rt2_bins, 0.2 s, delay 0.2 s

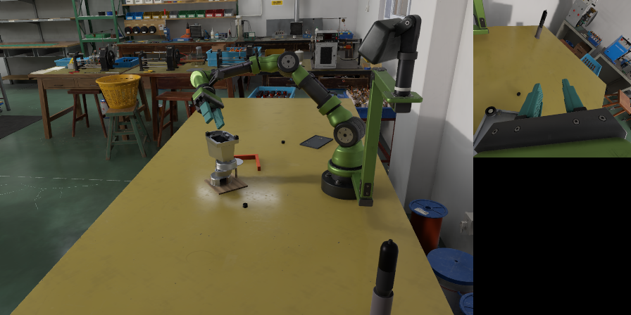R 437 114 283, -37 81 -46, 57 59 57, 40. Camera 173 1244 648, 16 -91 -39, -99 -16 -4

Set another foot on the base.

0 117 136 118 118 93 161 146
